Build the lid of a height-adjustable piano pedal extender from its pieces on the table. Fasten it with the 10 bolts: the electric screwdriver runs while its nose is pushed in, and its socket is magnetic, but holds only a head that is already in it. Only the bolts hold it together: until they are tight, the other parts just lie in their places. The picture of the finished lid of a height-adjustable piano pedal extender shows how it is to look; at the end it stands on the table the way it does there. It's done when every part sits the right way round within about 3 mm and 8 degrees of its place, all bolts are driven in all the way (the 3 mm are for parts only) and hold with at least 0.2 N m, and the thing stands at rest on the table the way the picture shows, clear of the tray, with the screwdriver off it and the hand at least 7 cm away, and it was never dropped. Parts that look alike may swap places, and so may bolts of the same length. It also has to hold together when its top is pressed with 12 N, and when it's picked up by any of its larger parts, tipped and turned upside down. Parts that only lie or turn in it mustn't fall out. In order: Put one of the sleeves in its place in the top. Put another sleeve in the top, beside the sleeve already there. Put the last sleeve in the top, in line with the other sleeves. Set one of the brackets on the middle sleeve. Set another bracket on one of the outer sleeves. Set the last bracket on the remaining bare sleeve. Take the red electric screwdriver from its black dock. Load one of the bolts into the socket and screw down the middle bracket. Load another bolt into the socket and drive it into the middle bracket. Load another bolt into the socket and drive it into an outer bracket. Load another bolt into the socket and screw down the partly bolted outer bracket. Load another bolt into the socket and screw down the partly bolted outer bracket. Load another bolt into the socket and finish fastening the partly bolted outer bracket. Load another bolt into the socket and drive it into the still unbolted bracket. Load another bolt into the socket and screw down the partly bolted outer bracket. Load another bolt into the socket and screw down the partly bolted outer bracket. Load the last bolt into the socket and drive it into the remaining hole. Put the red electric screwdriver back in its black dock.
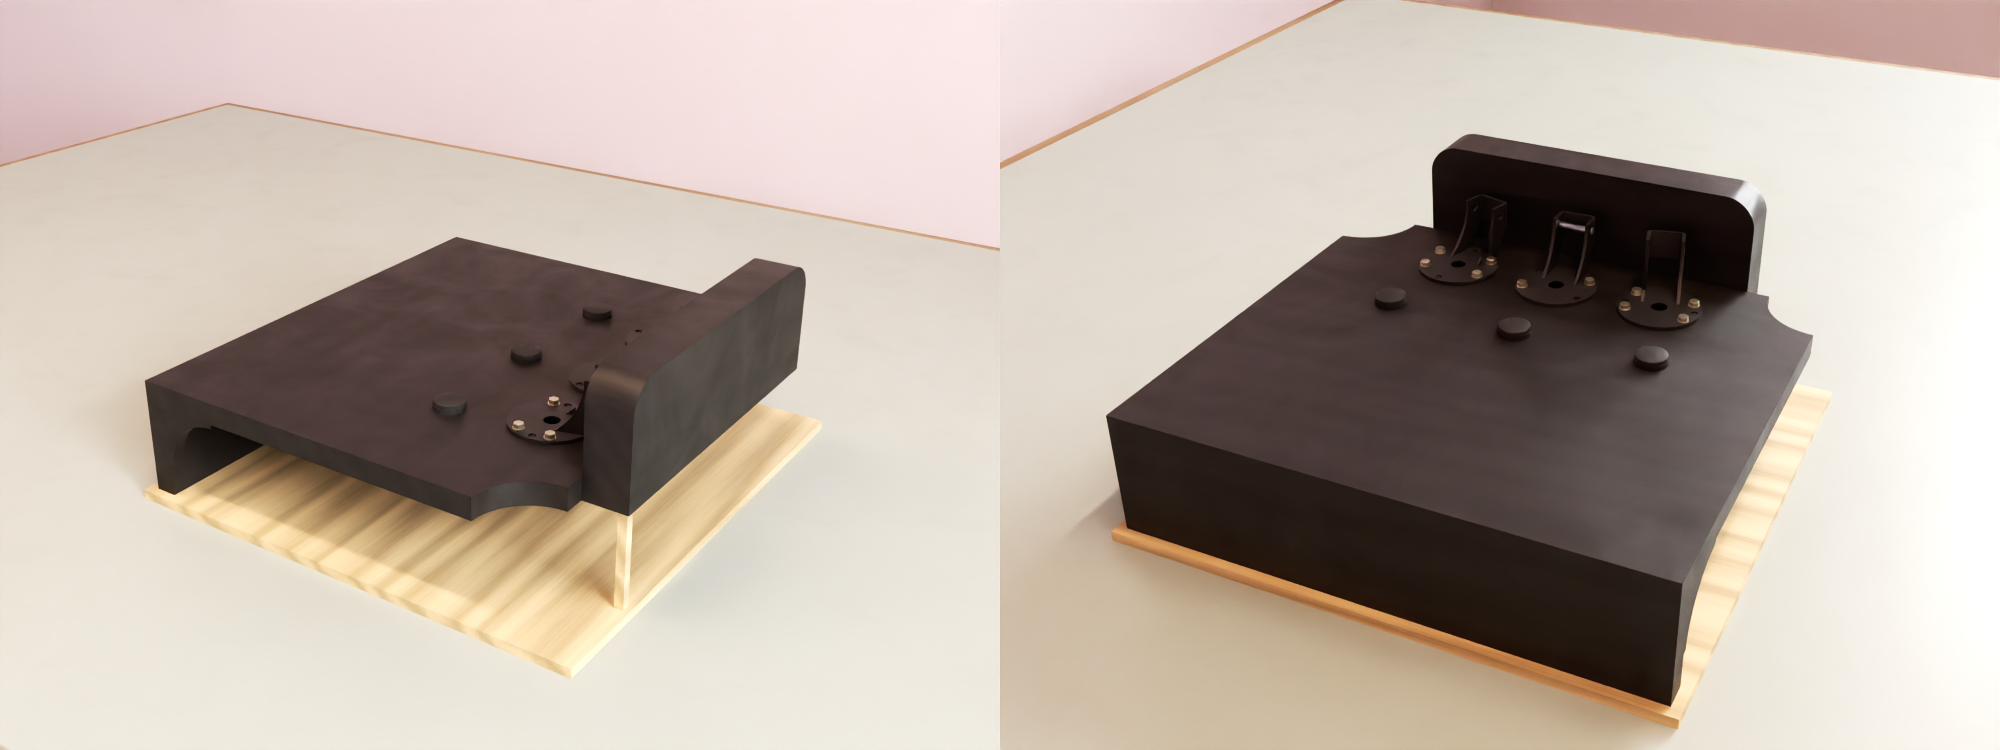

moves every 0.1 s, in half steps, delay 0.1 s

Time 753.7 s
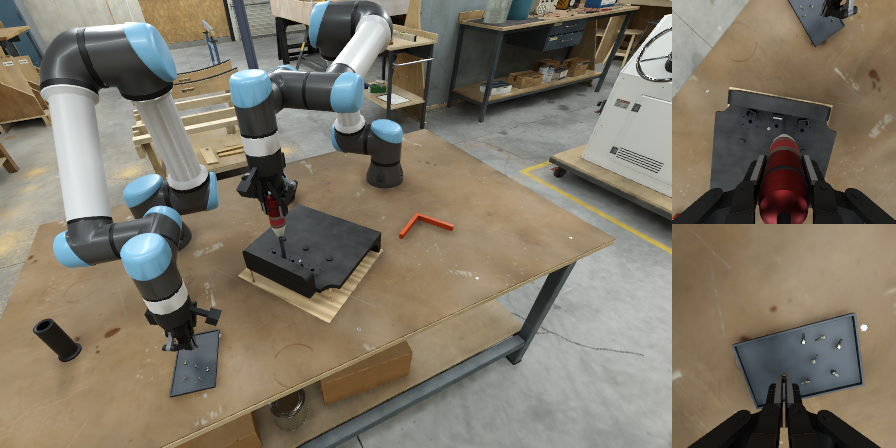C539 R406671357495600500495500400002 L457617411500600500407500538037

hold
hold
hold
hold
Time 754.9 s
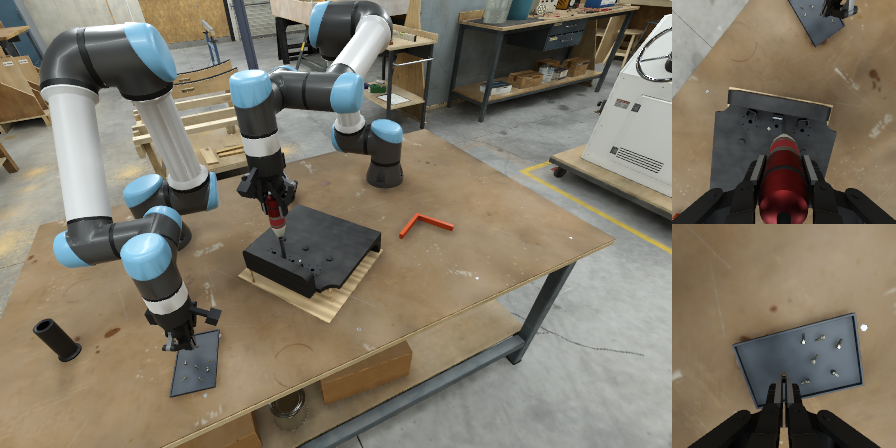C539 R406671357495600500495500400002 L457617411500600500407500537037

hold
hold
hold
hold
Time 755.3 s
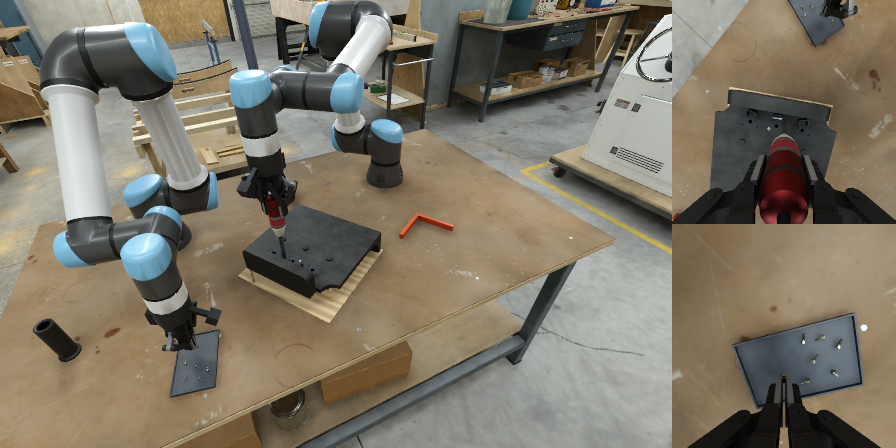C539 R406671357495600500495500400002 L457617411500600500407500538037

hold
hold
hold
hold
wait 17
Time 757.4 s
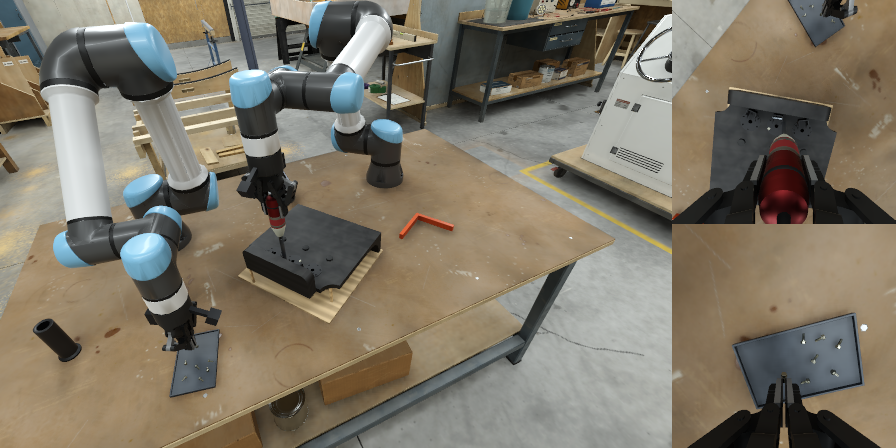C539 R406671357495600500495500400002 L457617411500600500407500537037

hold
hold
hold
hold
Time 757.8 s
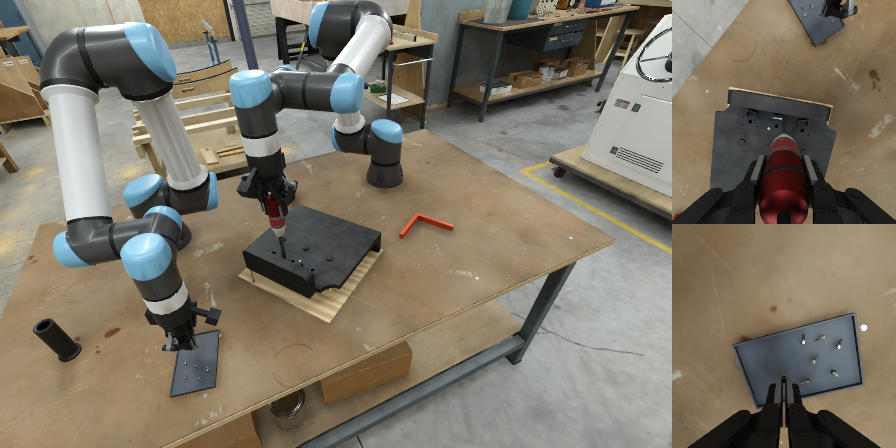C539 R406671357495600500495500400002 L457617411500600500407500538037

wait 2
L501498498
L501494498
L500492500
L500488500
L500488500
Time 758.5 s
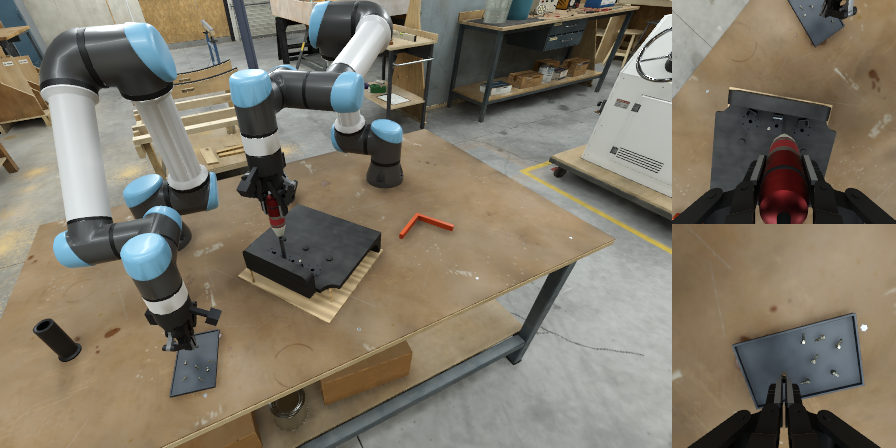C539 R406671357495600500495500400002 L457617411500600500407500538037

hold
hold
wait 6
L500500500
L500502500
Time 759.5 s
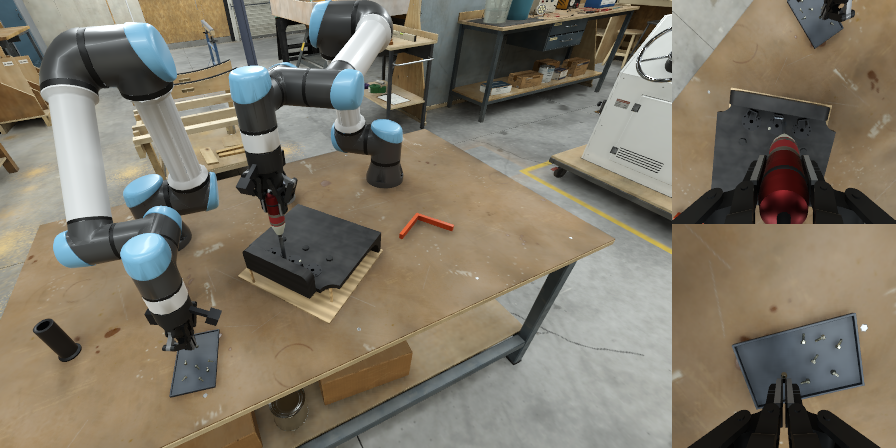C539 R406671357495600500495500400002 L457616411500600499407500538037

L499504502
L499504502
L499504502
L500506500
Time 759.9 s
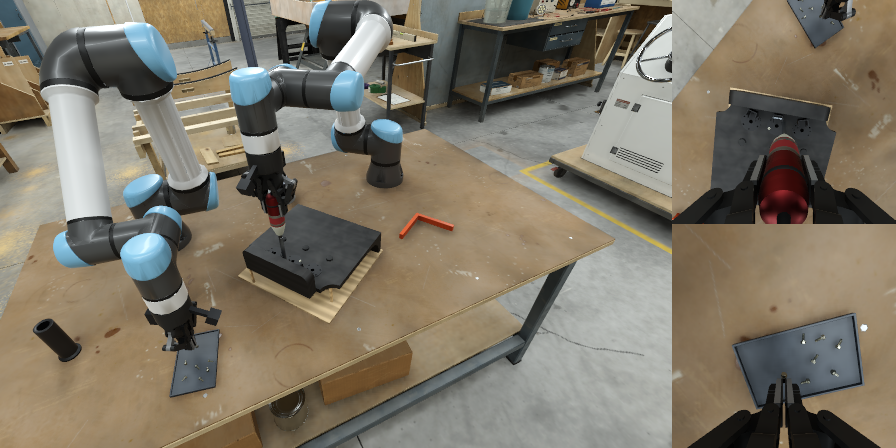C539 R406671357495600500495500400002 L457616411500600499407500538037

hold
L500506500
hold
L502502501
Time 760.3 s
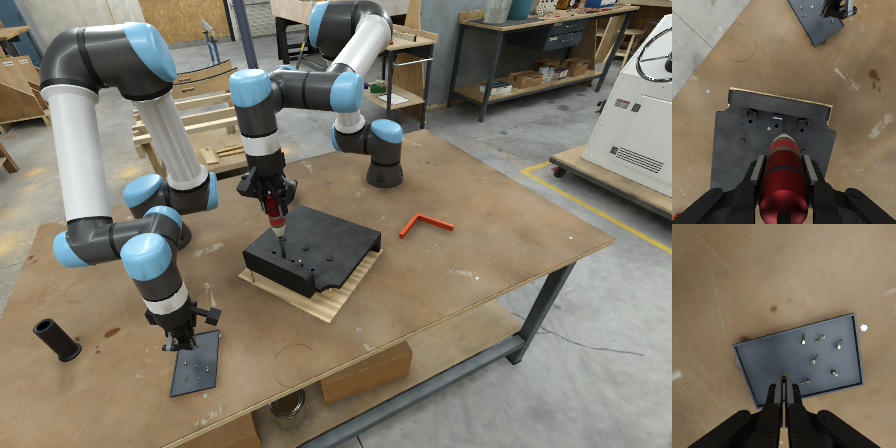C539 R406671357495600500495500400002 L457617411500600500407500538037

L500502500
L500504500
hold
hold
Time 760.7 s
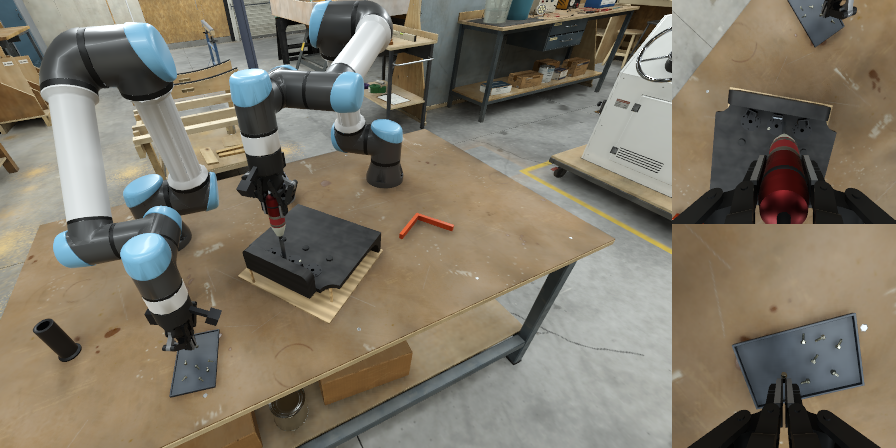C539 R406671357495600500495500400002 L457617411500600499407500538037

hold
L500504500
hold
hold
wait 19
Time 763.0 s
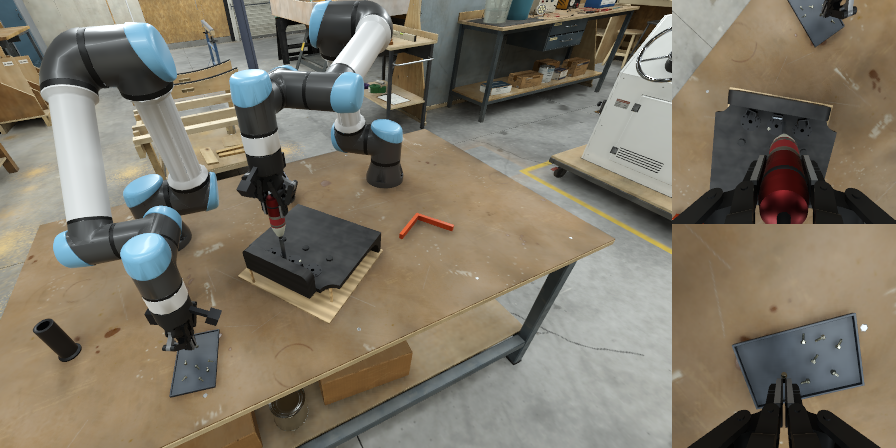C539 R406671357495600500495500400002 L457617411500600499407500538037

hold
hold
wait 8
R500496500501498498500
R504486501501498496500 L500506500
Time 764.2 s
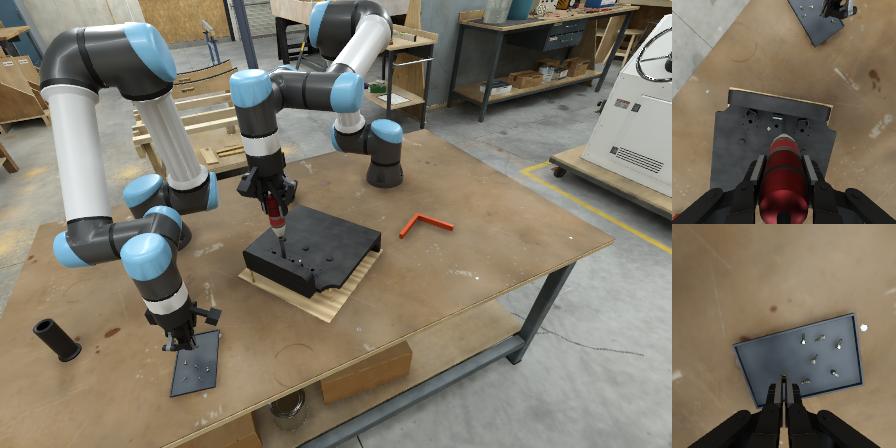C539 R406671357495600500495500400002 L457617411500600499407500538037

R508480501505496491500 L500508500
R513484498510490482500
R517490499513484475500
R519494500514482471500 L500506500
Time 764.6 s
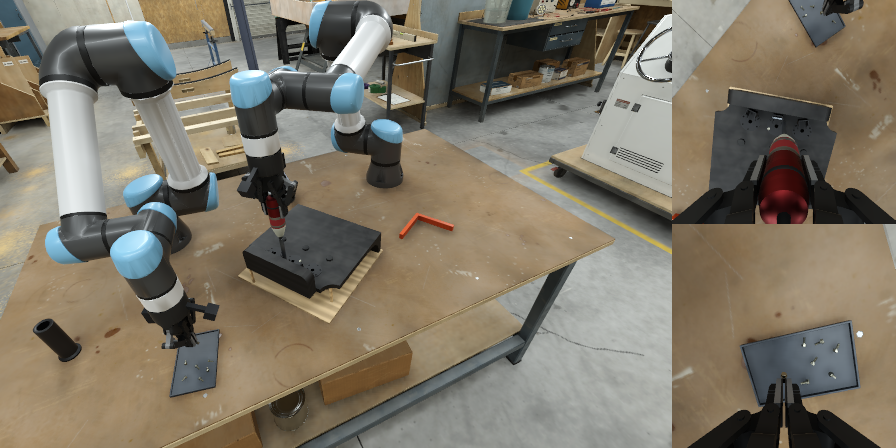C539 R408668357504600505501505400002 L457618411500600500407500537037

R520496498514482471500
R520496498516482470500
R521496499516480470500
R521496501514480469500 L500508500
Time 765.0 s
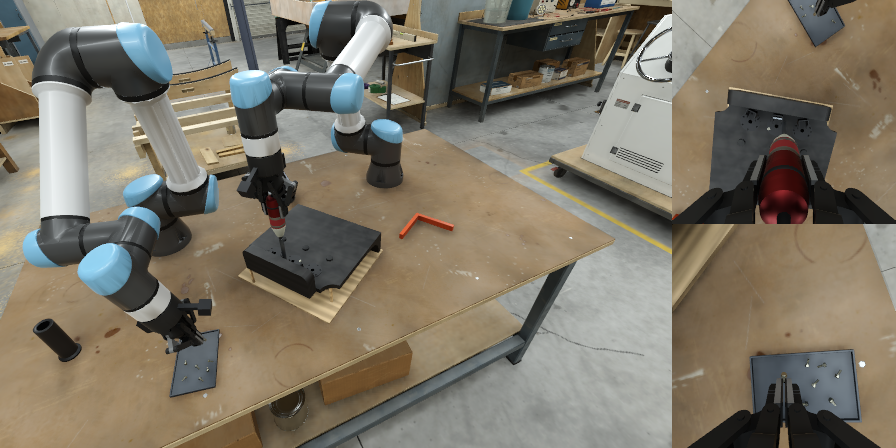C539 R412666357524596517517513402002 L457618411500600500407500538037

R521496501514482469500 L499508502
R518496502517482468500
R519496500517480468500
R519494500516482470500
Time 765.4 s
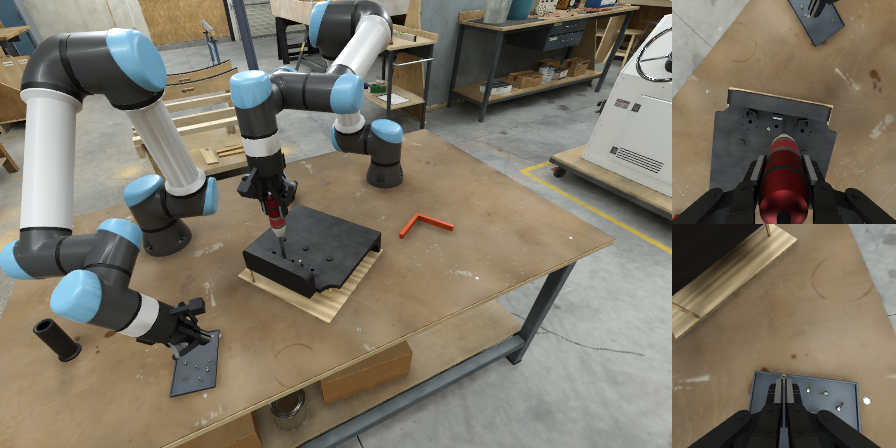C539 R417665357541585532534518408002 L457618411500600499407500538037

R521494501516482470500
R519494500514482469500
R516496501516480470500
R518494502516480470500
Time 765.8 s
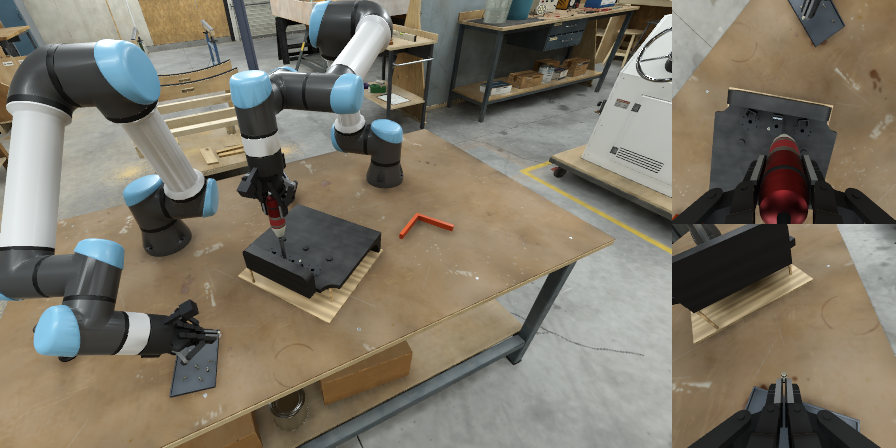C539 R421664357553571546550517415002 L457618411500600499407500538037

R520492504516480470500
R518492502516482470500
R517494499516480470500
R518496502516480470500
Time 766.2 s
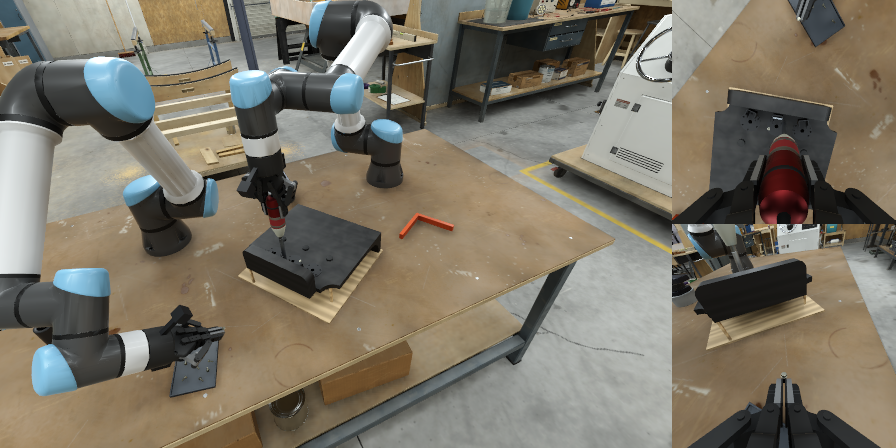C539 R425662358559552561565513425002 L457618411500600499407500538037

R520496504516480470500
R518494502516480470500
R518494504516482471500
R525494521514486477500
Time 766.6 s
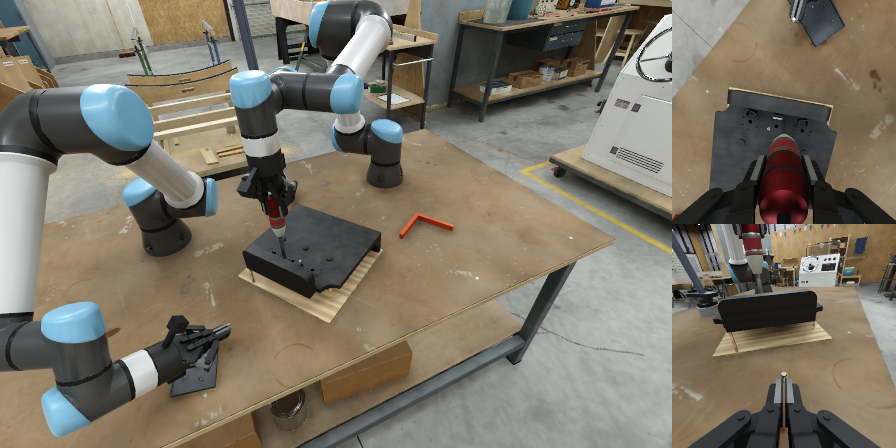C539 R429661358559532574577504437002 L457618411500600499407500538037

R530494535509490484500
R529496533
R522498524
hold
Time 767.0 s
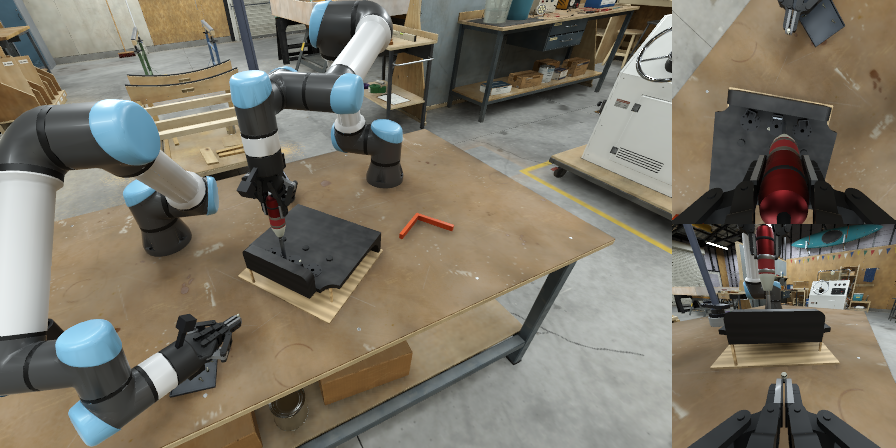C539 R435660364557522579581500442002 L457618411500600499407500538037

R503500503
hold
hold
hold
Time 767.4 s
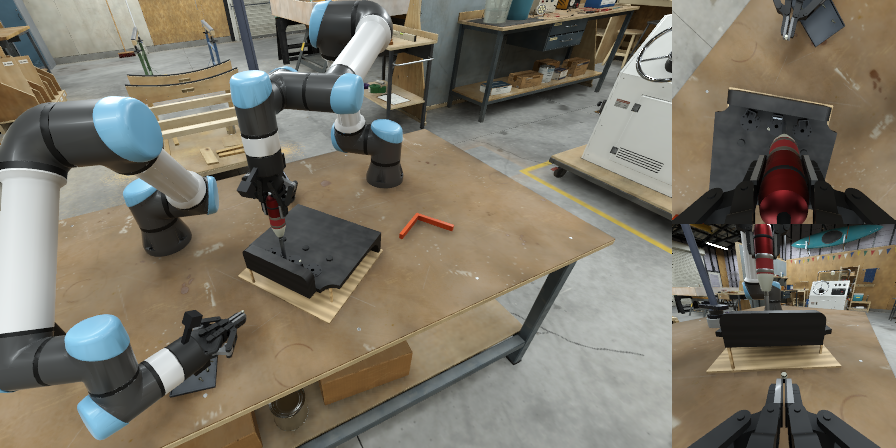C539 R436660365557523579581500441002 L457618411500600499407500538037

hold
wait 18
L500510500
L500514500
hold
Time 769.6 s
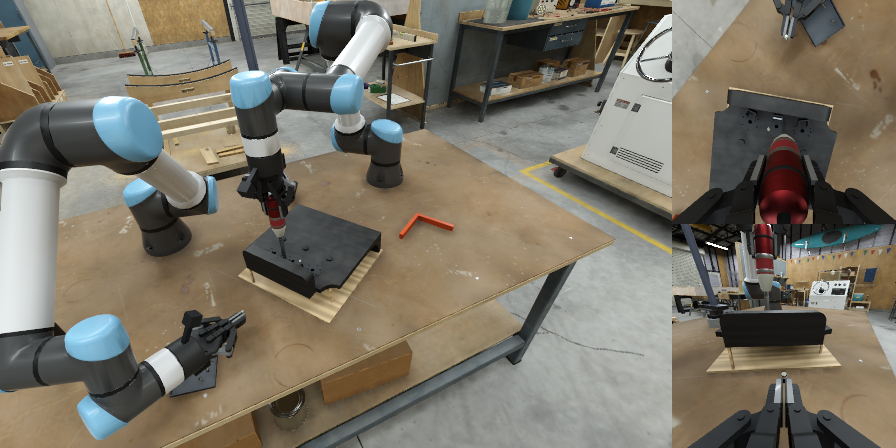C539 R436660365557523579581500441002 L457618411500600499407500538037

hold
hold
hold
hold
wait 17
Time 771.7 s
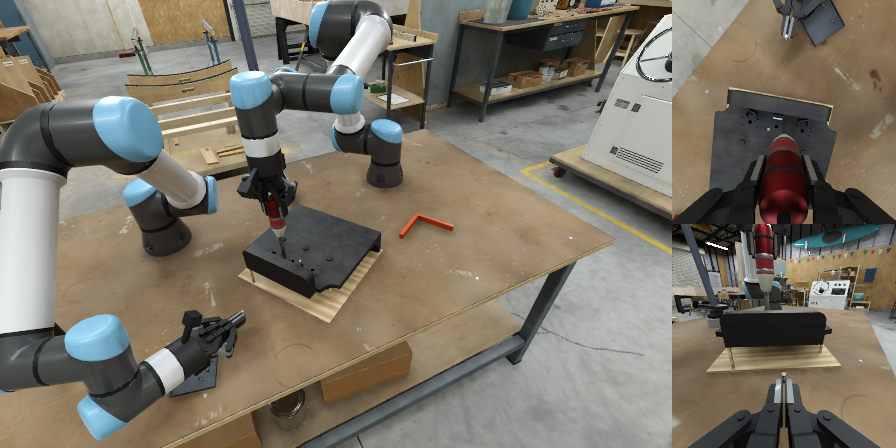C539 R436660365557523579581500441002 L457618411500600499407500538037

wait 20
L500506500
L500496500
L500488500
L500484500
L500484500
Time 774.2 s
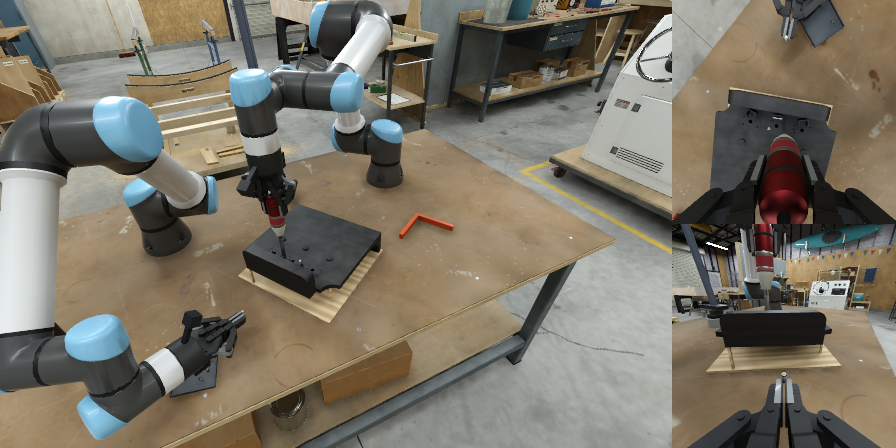C539 R436660365557523579581500441002 L457616411500600499407500538037

hold
hold
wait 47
L500496500
L500484500
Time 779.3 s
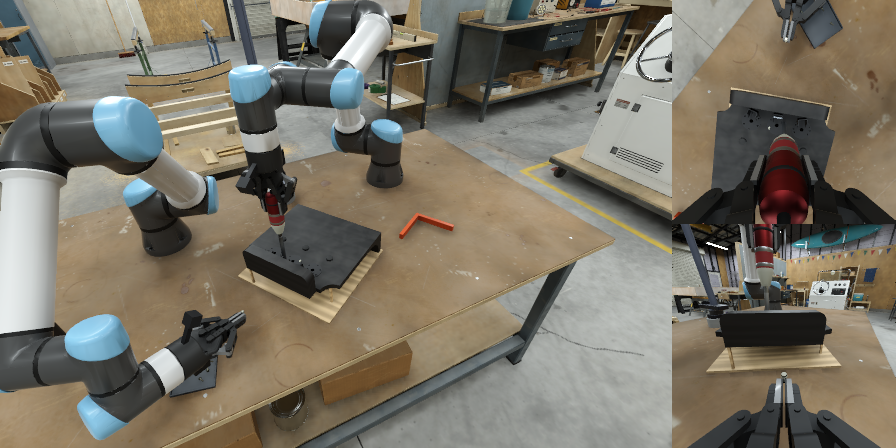C539 R436660365557523579581500441002 L457615411500600499407500538037

L501470498
L504452495500502500500
L507440492500504500500
L513424481500506500500
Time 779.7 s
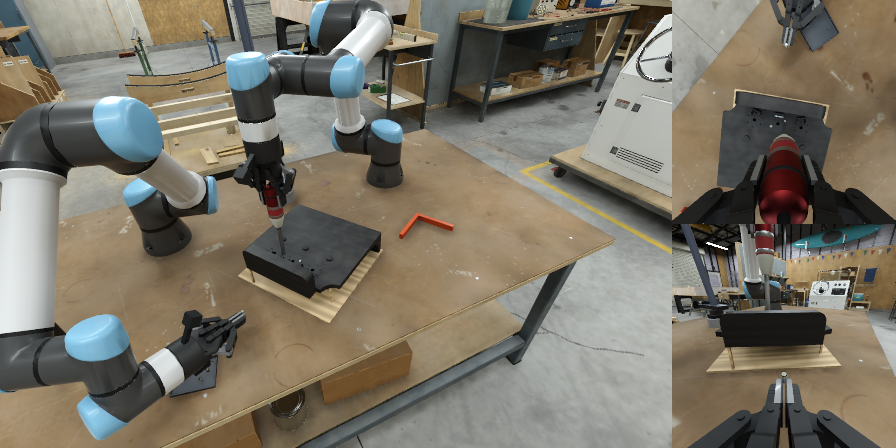C539 R436660365557523579581500442002 L457606410500600499408500539037

L518414466500510500500
L519410454502514501500
L519408449502518501500
L517412447500520500500
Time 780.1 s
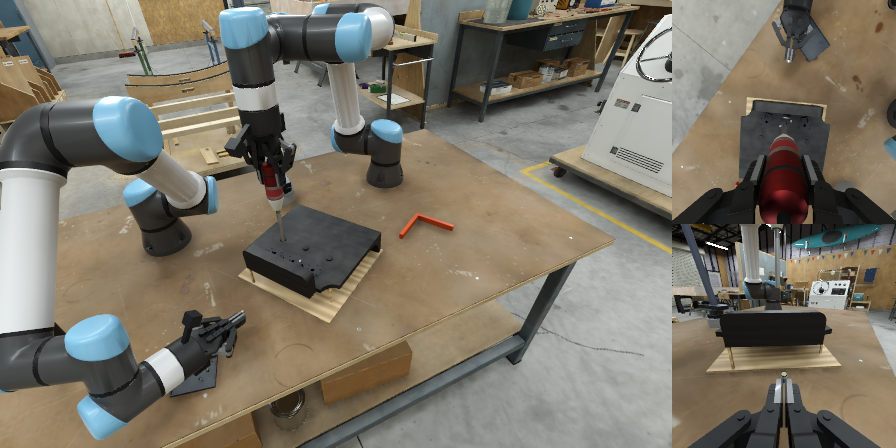C539 R436660365557523579581500442002 L461587401499600499412500548037

L511418447500520500500
L503428440501526498500
L495442431501530498500
L481482431502532501500
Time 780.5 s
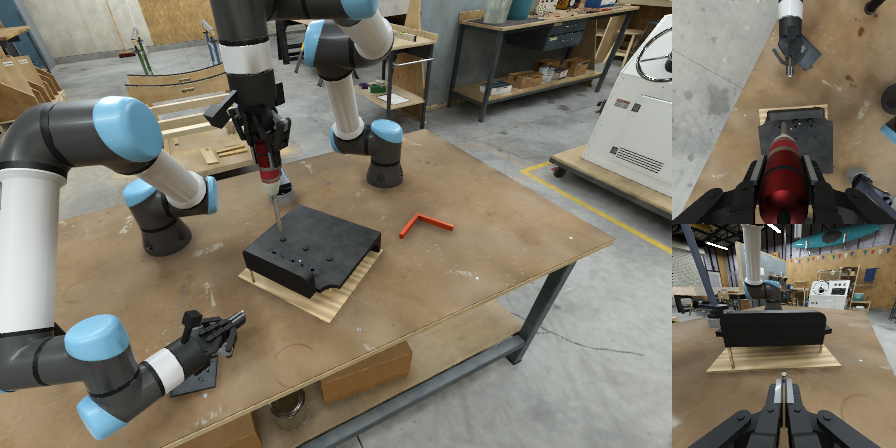C539 R436660365557523579581500442002 L462571388500600499423500564037

L467524434502534501500
L457558444502532501500
L454576455500526500500
L452582465500522500500
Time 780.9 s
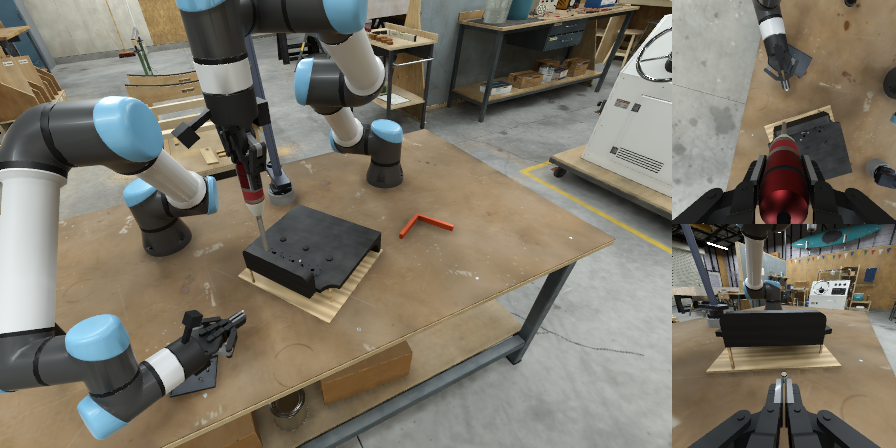C539 R436660365557523579581500442002 L454580377499600500439499579037

R500500500 L447586474500520500500
L447584481497516501500
L451580482497514501500
L461572483498512499500
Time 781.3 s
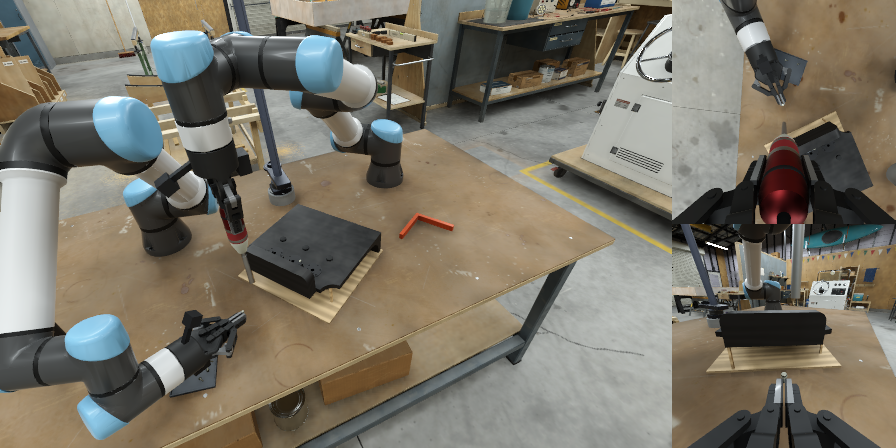C539 R436660365557523579581500441002 L443599372499600500450499587037

L473562485500508500500
L483546488
L490532492
L495516496
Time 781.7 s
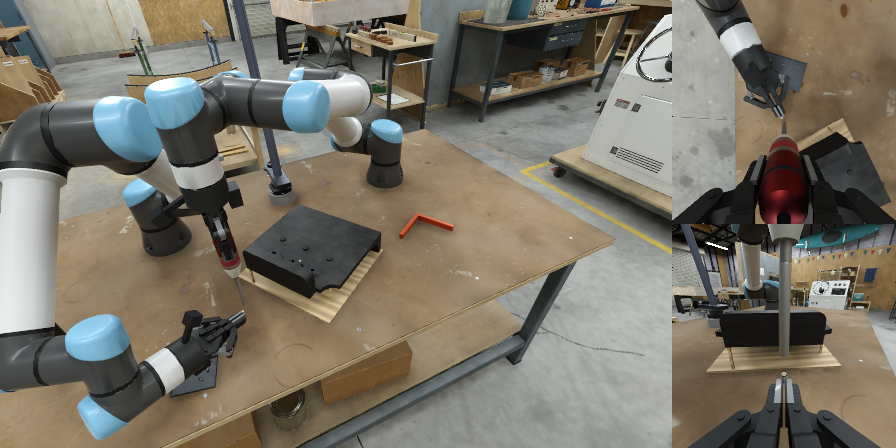C539 R436660365557523579581500441002 L439610369499600501453499588037

L498504499
hold
hold
hold
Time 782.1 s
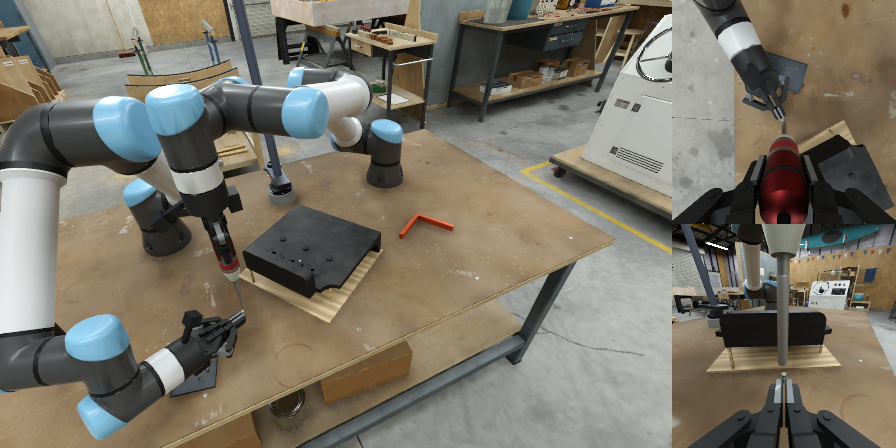C539 R436660365557523579581500441002 L439611369499600500453499588037

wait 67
R500500500503500499500
R499498502506500496500
R499498504511500493500
R501500504516500490500
R503500505517500487500
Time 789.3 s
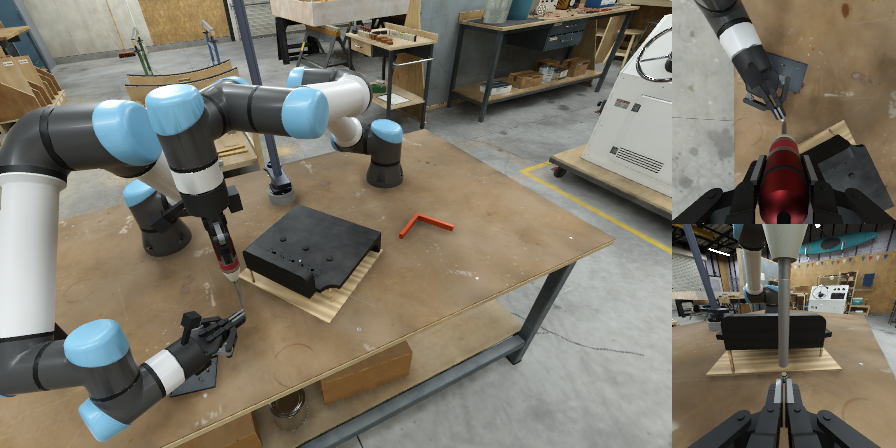C539 R436659366558516580581501441002 L439611369499600500453499588037

R503500505517500487500
R503500505514500490500
R501500503511500493500
R502498501508500494500
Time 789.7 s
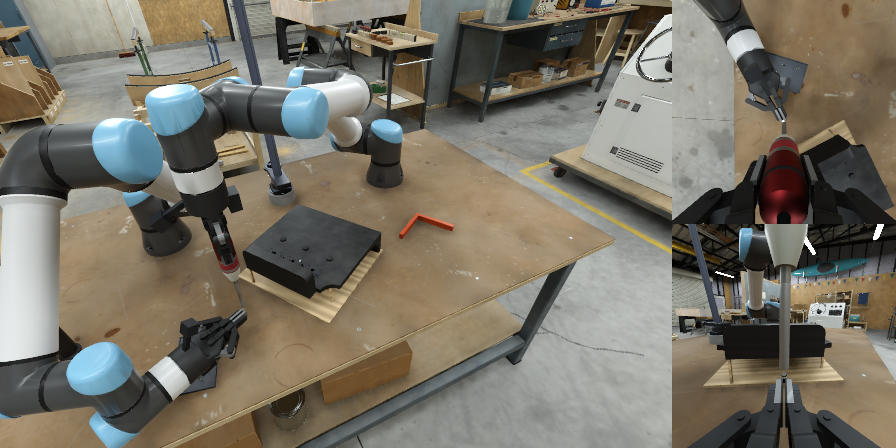C539 R436659367559503581581500441002 L439611369499600500453499588037

R500494500
R502492501
R502492501
R502492501
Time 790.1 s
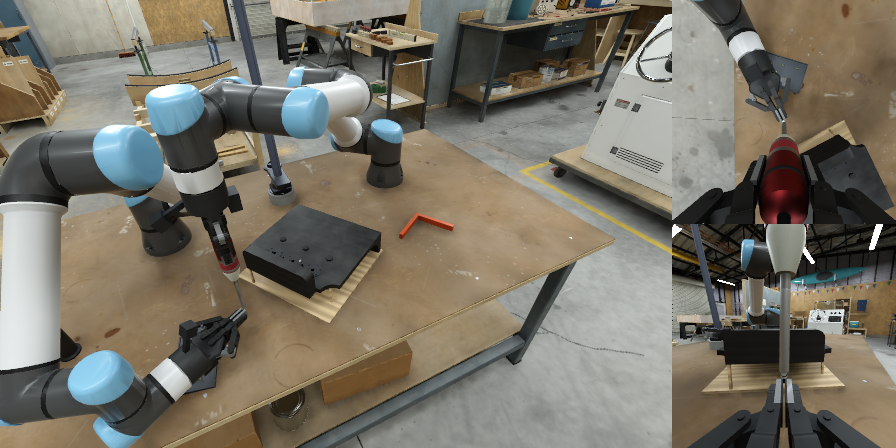C539 R437658367559500581581500441002 L439611369499600500453499588037

R500492500
hold
R500500500
R500498500500500500500
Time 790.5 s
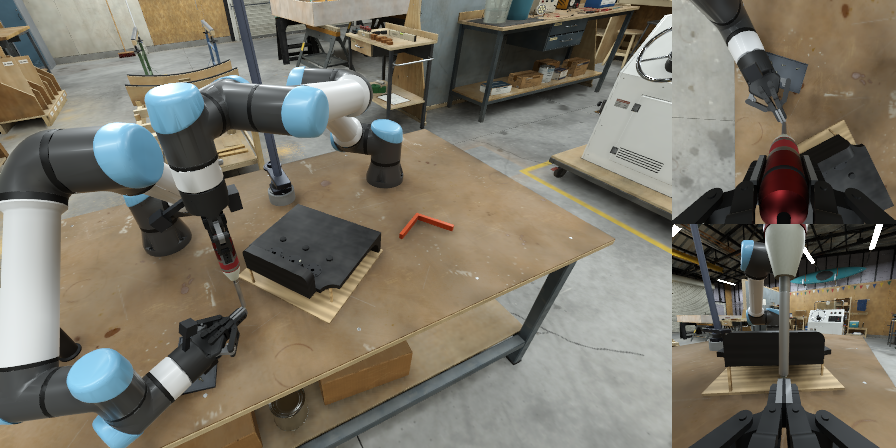C539 R437657367559500581581500441001 L439611369499600500453499588037

hold
hold
R500502500
hold
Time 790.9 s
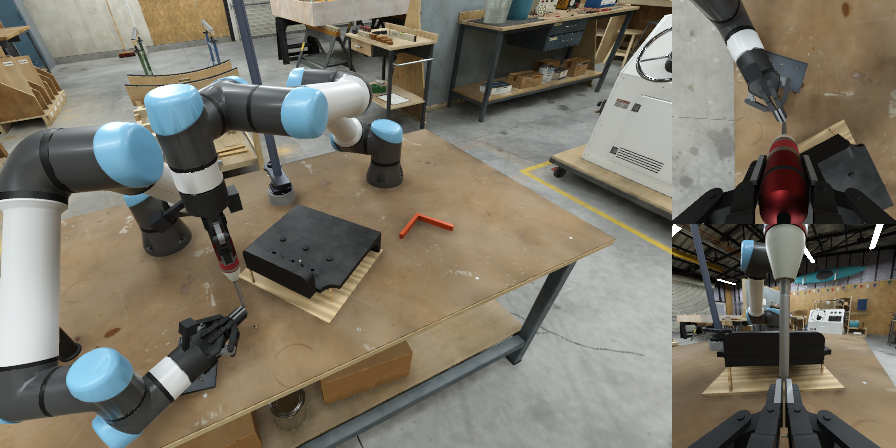C539 R437657367559500581581500441002 L439611369499600501453499588037

R500500500
hold
hold
hold
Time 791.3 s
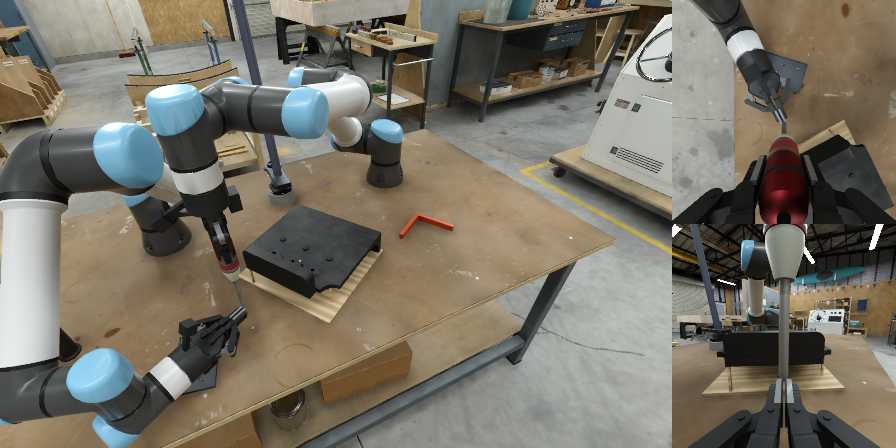C539 R437657367559500581581500441002 L439611369499600500453499588037

hold
hold
hold
hold
hold
hold
hold
hold
hold
hold
hold
hold
hold
hold
hold
hold
hold
hold
hold
hold
hold
hold
hold
hold
hold
hold
hold
hold
hold
hold
hold
hold
hold
hold
hold
hold
hold
hold
hold
hold
hold
hold
hold
hold
hold
hold
hold
hold
hold
hold
hold
hold
hold
hold
hold
hold
hold
hold
hold
R500498500
R500500500
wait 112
R500500500500500500507
hold
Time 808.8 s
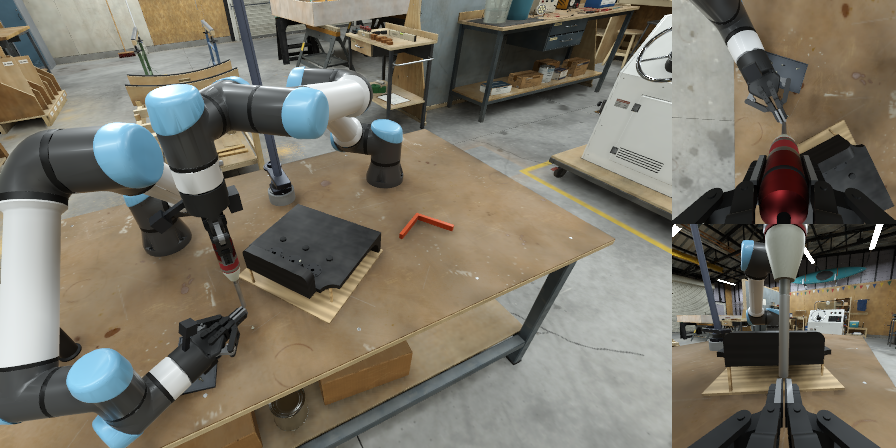C539 R437657367559500581581500441009 L439611369499600500453499588037

hold
hold
R497502497
R491506489
R485510482
